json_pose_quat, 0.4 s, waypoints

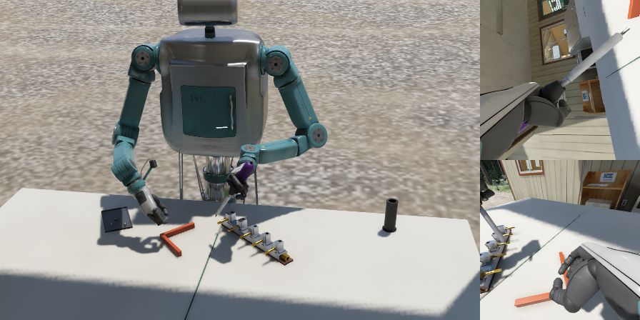R 439 -85 837, -31 57 -76, 95 26 -20, 2, tips 17 34 106, 18 60 108, 7 44 74. L 488 194 967, 78 52 -35, -63 64 -45, 0, tips 35 -64 103, 20 -37 68, 5 -37 67. Base. Camera 2022 437 1841, -89 -15 -43, -16 99 -2
{"right": {"position": [0.439, -0.085, 0.837], "rotation": [0.320, -0.596, -0.725, -0.128], "gripper": 0.002, "thumb": [0.017, 0.034, 0.106], "index": [0.018, 0.060, 0.108], "middle": [0.007, 0.044, 0.074]}, "left": {"position": [0.488, 0.194, 0.967], "rotation": [0.568, -0.425, 0.705, 0.024], "gripper": 0.000, "thumb": [0.035, -0.064, 0.103], "index": [0.020, -0.037, 0.068], "middle": [0.005, -0.037, 0.067]}, "base": [0.000, 0.000, 0.000]}

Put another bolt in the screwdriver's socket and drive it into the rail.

{"right": {"gripper": 0.003, "thumb": [0.017, 0.035, 0.106], "index": [0.018, 0.059, 0.108], "middle": [0.006, 0.044, 0.074]}, "left": {"position": [0.487, 0.262, 0.983], "rotation": [0.661, -0.295, 0.674, 0.146], "thumb": [0.034, -0.066, 0.102], "index": [0.021, -0.045, 0.058], "middle": [0.006, -0.047, 0.057]}}
